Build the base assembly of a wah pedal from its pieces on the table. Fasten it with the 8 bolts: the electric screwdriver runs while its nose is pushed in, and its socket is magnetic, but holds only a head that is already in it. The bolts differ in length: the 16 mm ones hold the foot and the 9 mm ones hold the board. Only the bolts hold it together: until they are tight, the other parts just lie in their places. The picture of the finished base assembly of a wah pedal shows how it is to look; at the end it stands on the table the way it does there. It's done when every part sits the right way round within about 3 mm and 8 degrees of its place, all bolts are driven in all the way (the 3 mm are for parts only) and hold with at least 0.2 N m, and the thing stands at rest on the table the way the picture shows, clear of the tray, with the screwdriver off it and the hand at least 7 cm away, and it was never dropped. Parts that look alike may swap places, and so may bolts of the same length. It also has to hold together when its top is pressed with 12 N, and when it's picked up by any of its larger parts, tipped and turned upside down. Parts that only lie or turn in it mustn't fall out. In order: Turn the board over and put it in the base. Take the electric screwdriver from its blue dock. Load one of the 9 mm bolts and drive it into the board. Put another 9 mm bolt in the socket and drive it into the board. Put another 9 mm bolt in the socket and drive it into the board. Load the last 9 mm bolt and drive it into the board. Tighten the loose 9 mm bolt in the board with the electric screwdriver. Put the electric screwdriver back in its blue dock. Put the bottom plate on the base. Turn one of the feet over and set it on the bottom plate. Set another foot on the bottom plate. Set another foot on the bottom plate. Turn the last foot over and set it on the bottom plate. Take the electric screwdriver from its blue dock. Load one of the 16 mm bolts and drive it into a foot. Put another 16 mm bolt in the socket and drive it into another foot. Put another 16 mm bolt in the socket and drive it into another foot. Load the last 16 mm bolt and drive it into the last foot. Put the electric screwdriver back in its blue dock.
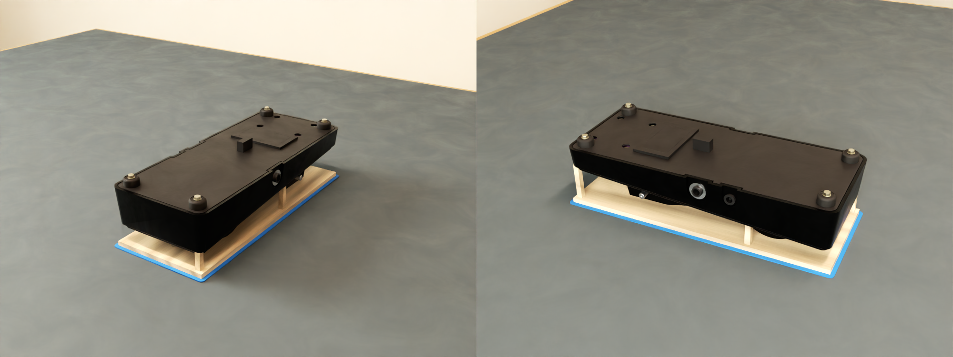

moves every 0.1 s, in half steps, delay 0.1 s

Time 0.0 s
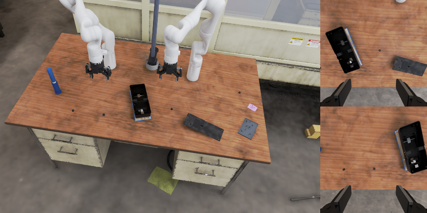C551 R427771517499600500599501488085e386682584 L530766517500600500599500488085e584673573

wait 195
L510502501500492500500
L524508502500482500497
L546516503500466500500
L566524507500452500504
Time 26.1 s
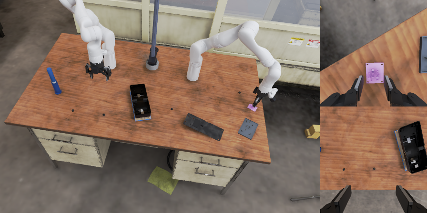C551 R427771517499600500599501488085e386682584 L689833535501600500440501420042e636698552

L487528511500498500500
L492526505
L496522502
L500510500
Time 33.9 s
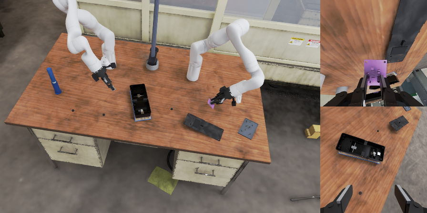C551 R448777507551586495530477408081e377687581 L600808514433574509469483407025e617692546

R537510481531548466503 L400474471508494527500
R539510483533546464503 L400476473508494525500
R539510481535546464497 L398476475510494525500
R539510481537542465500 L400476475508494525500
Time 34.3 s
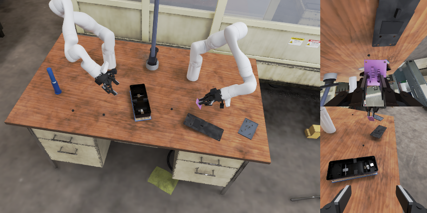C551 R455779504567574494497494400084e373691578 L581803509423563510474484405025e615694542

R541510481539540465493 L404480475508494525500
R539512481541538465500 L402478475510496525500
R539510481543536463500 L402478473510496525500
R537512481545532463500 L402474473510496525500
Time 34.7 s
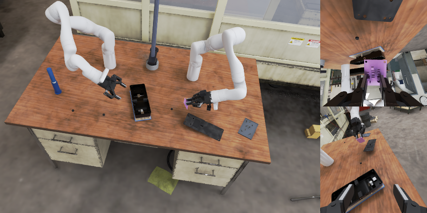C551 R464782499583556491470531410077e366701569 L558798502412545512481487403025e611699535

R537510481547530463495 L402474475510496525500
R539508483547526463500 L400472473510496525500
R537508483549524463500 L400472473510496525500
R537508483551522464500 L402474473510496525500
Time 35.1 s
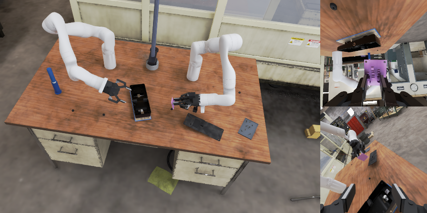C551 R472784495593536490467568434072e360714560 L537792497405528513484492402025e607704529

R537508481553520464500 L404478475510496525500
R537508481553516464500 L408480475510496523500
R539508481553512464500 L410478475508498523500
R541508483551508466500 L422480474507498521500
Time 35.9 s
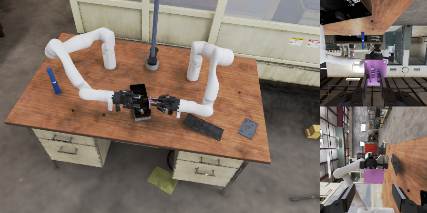C551 R490787489599500489499600497072e361744542 L506785488401501513487500401025e598717517

R532502494504502496500 L494498496
R516498495
hold
hold
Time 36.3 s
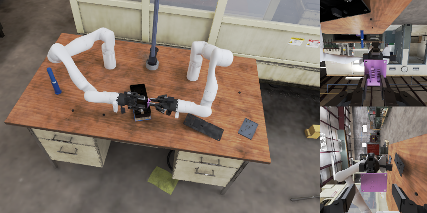C551 R495787488599499488501600499072e363747539 L506785488401501513487500401025e598717517

hold
hold
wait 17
R508502499
R520502497500498498500
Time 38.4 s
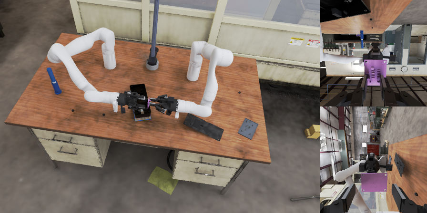C551 R495787488599499488501600499072e363747539 L506785488401501512488500401025e598717517

R528502498
R522502496
R514500497
R506500500
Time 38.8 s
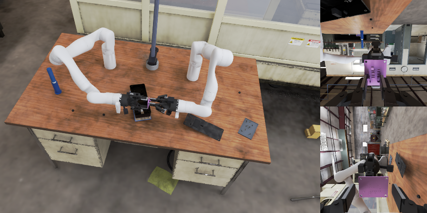C551 R500788487599498489502600499072e367748537 L506785488401501512488500401025e598717517

hold
hold
R498500500500500500485
hold
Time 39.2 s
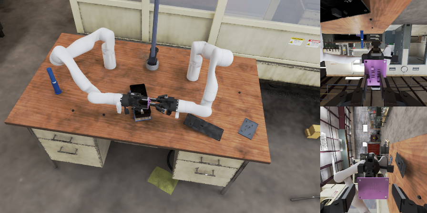C551 R500788487599498489502600499072e366749537 L506785488401501512488500401025e598717517

hold
hold
hold
R500500500500500500497
R500500500500500500497
R500500500500500500497
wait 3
L500500502500500500517
Le492498499
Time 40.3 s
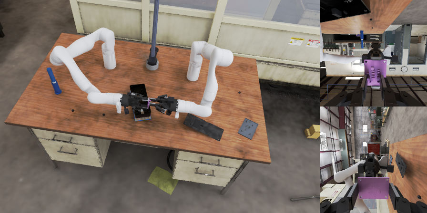C551 R500788487599498489502600499060e366749537 L506785488401501512488500401025e598717517

hold
hold
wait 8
R498500500 L504500498
R486494505500500504500 L520498497
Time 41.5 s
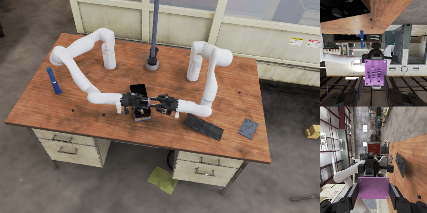C551 R500788487599498489502600499060e366749537 L506785488401501512488500401042e597717517

R473492516499500510500 L542500495498500498503
R467500538496500526500 L571506495495500492503
R471522562497498544500 L588514498489500483495
R476536581496498556500 L602520503486502477500
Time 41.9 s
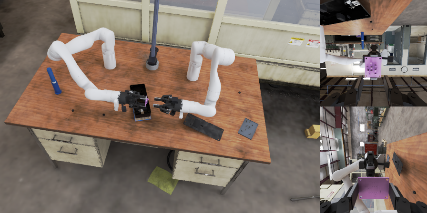C551 R495788493599510489489599497060e365732544 L516786488401505512488498401045e603714520

R480550589496496562500 L606522508482504473492
R481550593495494564500 L608524508480504470500
R479546591495492566500 L608524508480504469497
R480546587495492564500 L604524509480506469500
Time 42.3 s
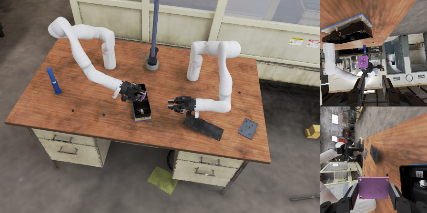C551 R490797511586551491449586493060e382699559 L538790489404526512485488402032e609706527

R482544581498492560500 L600520509482506471497
R483538573500492554500 L588520506484506473500
R485532563499492548500 L576518503486506475500
R488532559499492544500 L568518503487508479497
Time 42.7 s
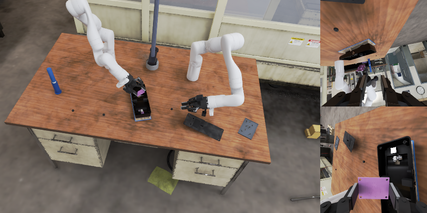C551 R485806527560580494420559488060e408681574 L558795491412546510478479405030e611701533

R490530557501492542500 L566516503489506481500
R490528553501492540500 L564518503491506481500
R488526549501494538500 L560516504491506481500
R488528549503494538500 L562516502489506479497
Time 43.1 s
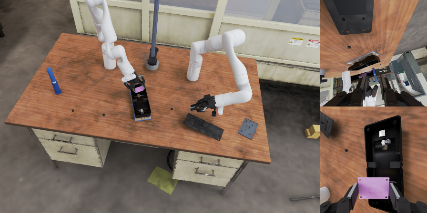C551 R483812539536593496408535483060e427676583 L572798492419558510471476407027e612699536

R488532551503492538500 L572518503488508477500
R488538555503492540500 L578518502488508477497
R490542549501492536500 L592522503488510475500
R493542538502494528500 L602520505486512471497
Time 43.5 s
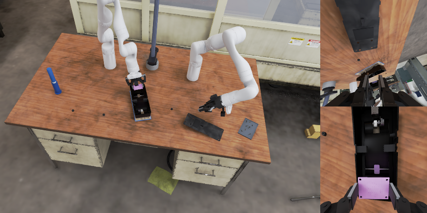C551 R480819549511599499403510479060e443677587 L587802492430571508463473411021e613697538

R494540524501496518500 L608522508486512467500
R497530510 L610522506486512467497
R500520504 L606524504488514467500
L610524504488516467497
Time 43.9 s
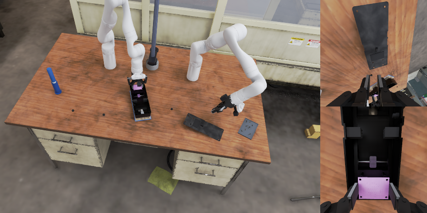C551 R479826553501600499403500477060e450680585 L610807494448585506449475418015e614695541

L608522504488516467500
L610522506488514465497
L608520506490516465500
L610518506492516465500
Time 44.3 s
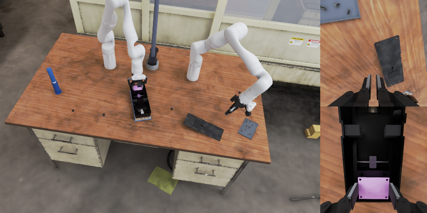C551 R479826553500600499403500477060e450680585 L633811495470595503435482426010e615694543

L608522508492516467500e496502496
L600526507494516470500
L584532504496514472500
L564538501496510478503
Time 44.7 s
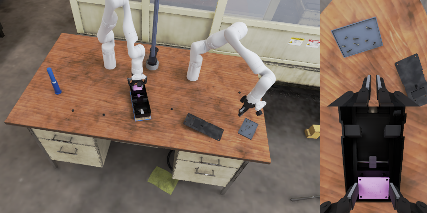C551 R479826553501600499403500477060e450680585 L655816496491600501424494435010e615695541

L540538501497506486500
L518534503499502492496
L502522500
L498510500
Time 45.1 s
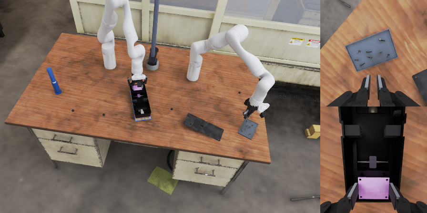C551 R479826553501600499403500477060e450680585 L663822497500600500422500438013e616697540

hold
hold
hold
hold
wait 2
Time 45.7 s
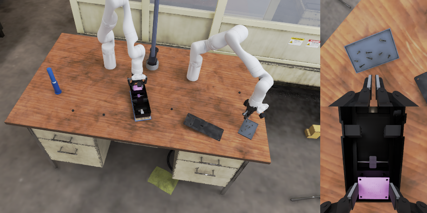C551 R479826553501600499403500477060e450680585 L662824497501600500422500438006e616697539

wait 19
R500502500502500498500
R502506500502500496500
R502508500
R500508500
R500506500
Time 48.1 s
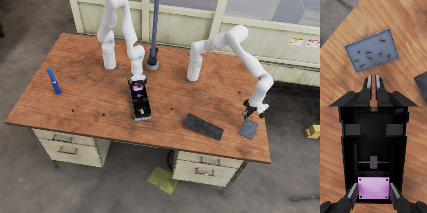C551 R479827553502600500403502477060e450681584 L662824497501600500422500438006e616697539

hold
hold
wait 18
R500500500498500500515
R500500500498500500507
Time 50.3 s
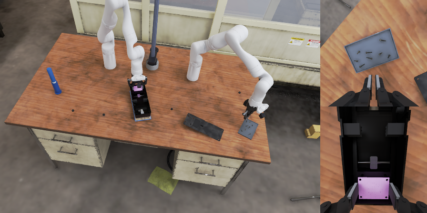C551 R479828553502600500403502477060e450681583 L662824497501600500422500438006e616697539

R500500500500500500500
hold
hold
hold
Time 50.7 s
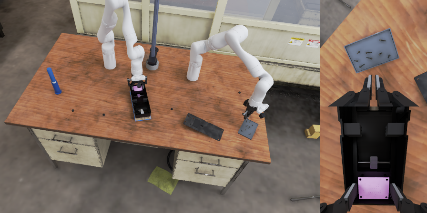C551 R479828553502600500403502477067e450681583 L662824497501600500422500438006e616697539

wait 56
R500496500
R498478500
R490458497
R465444491
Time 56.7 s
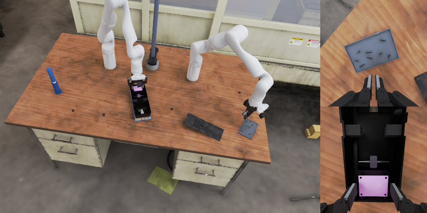C551 R479823553502600500403502477067e447679586 L662824497501600500422500438006e616697539

R439444488500500500503
R417446484
R409454485502500502497
R403458483
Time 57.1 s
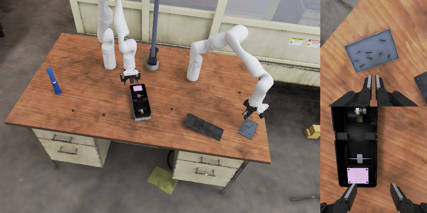C551 R465813550502600499403502477067e437674592 L662824497501600500422500438006e616697539

R403460481500500500496
R399458481
R399456483
R399454481
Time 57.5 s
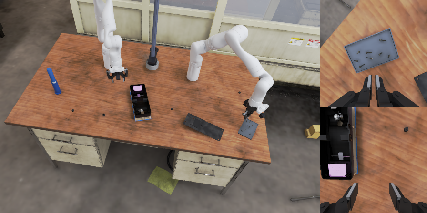C551 R442803546503600499403502477063e424670602 L662824497501600500422500438006e616697539

R401456481502500502497
R401458481
R403460481
R401460481
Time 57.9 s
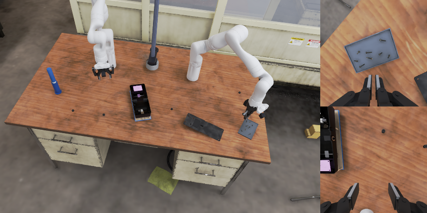C551 R424795543502600500403502477060e420669606 L662824497501600500422500438006e616697539

R399460481500500502500
R399462483
R399464485500502502496
R399466489
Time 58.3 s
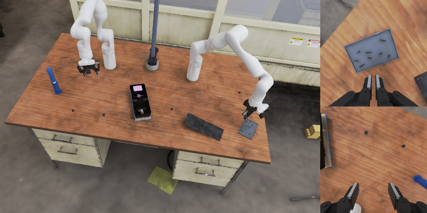C551 R403787539502600499403501477060e417669607 L662824497501600500422500438006e616697539

R398468491502500502495
R396472495
R396476499
R393480506
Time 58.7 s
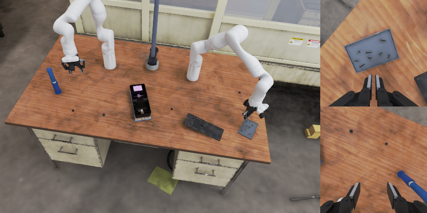C551 R379779538501600500403501477055e412670602 L662824497501600500422500438006e616697539

R393484512500500500495
R392490520
R396496525
R400500527
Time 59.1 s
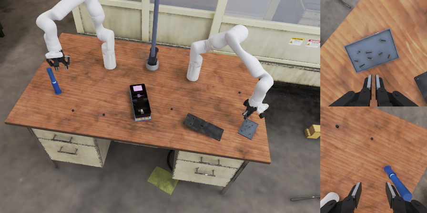C551 R357777542501600500403501477050e405672597 L662824497501600500422500438006e616697539

R404504529
R418508526
R436512519
R461516511e487508485
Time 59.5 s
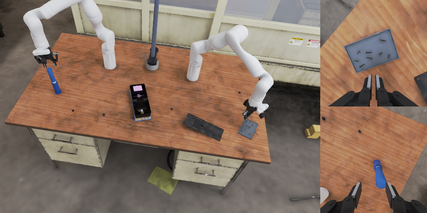C551 R339778547501600500403501477050e397675593 L662824497501600500422500438006e616697539

R479518509
R496510502500500502500
R498502500
hold
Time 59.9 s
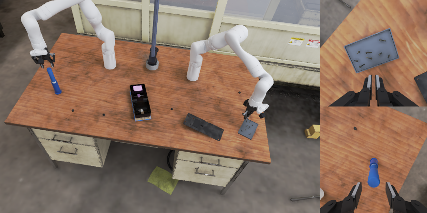C551 R337781548501600500403501477050e397675592 L662824497501600500422500438006e616697539

hold
hold
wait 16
R500508500
R500522502
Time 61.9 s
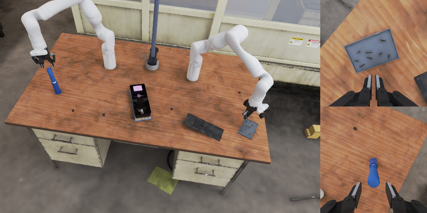C551 R337781548500600500403500477050e397675592 L662824497501600500422500438006e616697539

R500538502
R498550502
R500552500
R500548500
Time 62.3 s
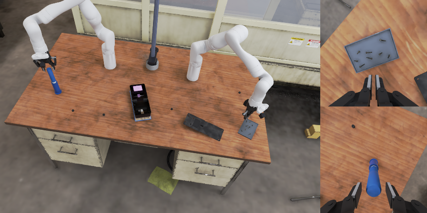C551 R337791548501600501403501477050e394677589 L662824497501600500422500438006e616697539

R500536500
R500528502
R500514500
hold
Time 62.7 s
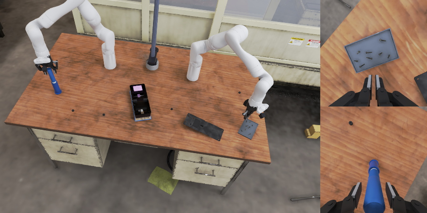C551 R337797548500600500403501477050e393678587 L662824497501600500422500438006e616697539

hold
R500500500498500500460
R500500500498500500460
R500500502500500500460
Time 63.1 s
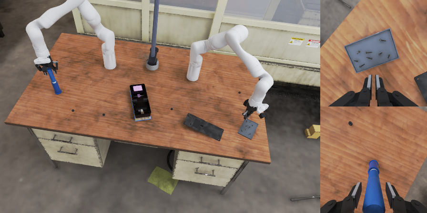C551 R336797548501600500403500477042e393678587 L662824497501600500422500438006e616697539

R502500500500500500460
R500500500500500500490
R500500500500500500490
R500500500500500500490
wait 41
L500500500500498500500
L500504498500490500500
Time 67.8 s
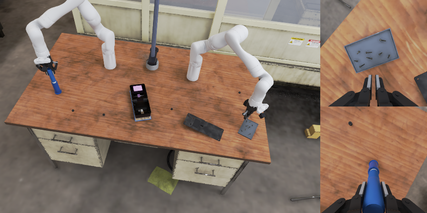C551 R337797548500600499403500477030e393678587 L662824497501600500422500438006e616697539

L500506494498476502500
L501510490496460504500
L501512488494448504500
L499516486494440504500
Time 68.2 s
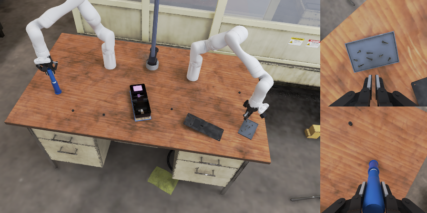C551 R337797548500600499403500477030e393678587 L663825496500600498433499426006e616698538

L501516486494436504500
L503514484494436506500
L501512486495436508500
L503512486495436508500
